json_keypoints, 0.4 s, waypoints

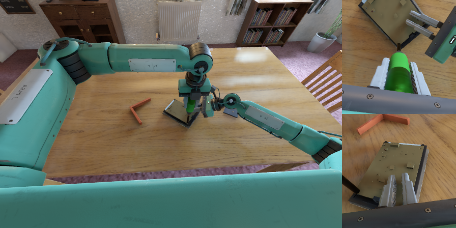R 554 -131 39, 23 84 -49, 97 -26 1, 11. L 479 -108 166, 0 0 -100, 0 -100 0, 35. Base. Head -3 54. Camera 126 -6 594, 58 -3 -81, -5 -100 0
{"right": {"points": [526.8, -232.1, 97.7, 539.2, -127.2, 38.5, 569.3, -135.3, 38.7]}, "left": {"points": [479.0, -107.6, 286.2, 479.5, -135.2, 166.3, 479.4, -80.7, 166.1]}, "base": [0.0, 0.0, 0.000], "head": [-0.054, 0.944]}

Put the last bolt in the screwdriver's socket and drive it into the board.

{"right": {"points": [526.0, -231.2, 94.0, 537.8, -127.0, 33.7, 567.9, -135.0, 33.7]}, "left": {"points": [478.5, -106.7, 313.5, 479.0, -117.1, 193.5, 478.9, -97.1, 193.4]}}
